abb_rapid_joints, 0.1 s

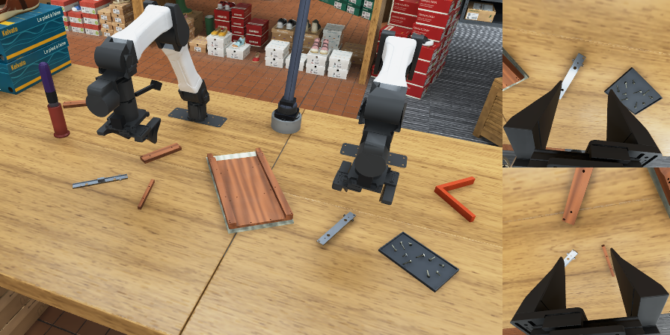R joints 0 28 72 83 89 -3, 399 -296 115, -5 2 -100, -6 100 3, 75. L joints 1 25 77 79 90 -3, 397 296 108, -1 -1 -100, 6 100 -1, 75. Camera 1211 289 725, -77 -26 -59, -34 94 3
T_ROB_R: MoveAbsJ [0.4,27.9,71.6,83.4,88.6,-3.1], vmax, fine, tool0;
T_ROB_R: g_MoveTo 75.0;
T_ROB_L: MoveAbsJ [0.8,25.0,77.0,78.6,89.6,-2.7], vmax, fine, tool0;
T_ROB_L: g_MoveTo 75.0;

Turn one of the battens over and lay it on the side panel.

T_ROB_R: MoveAbsJ [0.1,26.8,74.7,81.7,88.6,-1.2], vmax, fine, tool0;
